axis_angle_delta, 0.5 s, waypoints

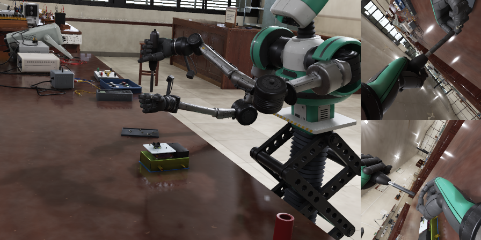R 590 -148 176, 24 94 24, 97 -24 0, 0, tips 18 40 106, 20 52 108, 7 44 65, -10 42 58, -22 41 52. L 652 -160 331, 99 -8 -10, 10 97 22, 0, tips 35 -63 103, 20 -36 70, 5 -35 70, -9 -30 67, -21 -28 66. Base. Camera 1106 1400 540, -37 -89 -26, -93 36 8

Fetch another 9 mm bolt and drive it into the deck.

right position: 0.1 -0.1 0.2; rotation: 0.01 -0.05 -1.00 6.9; thumb: 0.0 0.4 -0.2; index: 0.1 -0.4 -0.2; middle: 0.0 0.0 -0.1; ring: 0.0 0.0 0.0; little: 0.0 0.0 0.0
left position: 0.0 0.0 0.1; rotation: 0.00 1.00 -0.01 0.4; thumb: -0.1 -0.1 -0.1; index: 0.0 -0.8 -1.4; middle: -0.1 -1.0 -1.4; ring: -0.2 -1.0 -1.7; little: -0.2 -1.2 -1.9
base: 0.0 0.0 0.0
